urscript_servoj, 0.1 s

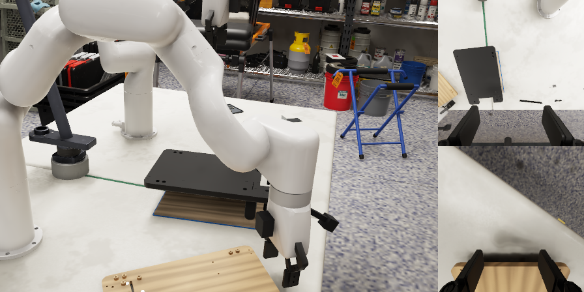R joints 32 37 -31 103 25 47 -44, 629 -279 49, 0 0 -100, 55 -84 0, 80. L joints 44 -22 -10 114 -4 88 -144, 366 139 375, 0 0 -100, 0 100 0, 89. Camera 670 -1010 610, -22 89 -40, 96 26 5
servoj([0.5573, 0.6416, -0.5372, 1.7903, 0.4292, 0.8284, -0.7708]) # right
rq_move(26) # right
servoj([0.7747, -0.3884, -0.1667, 1.9965, -0.0633, 1.5284, -2.5187]) # left
rq_move(0) # left

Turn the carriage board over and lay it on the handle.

servoj([0.5473, 0.6636, -0.5197, 1.8057, 0.4453, 0.7886, -0.7827]) # right
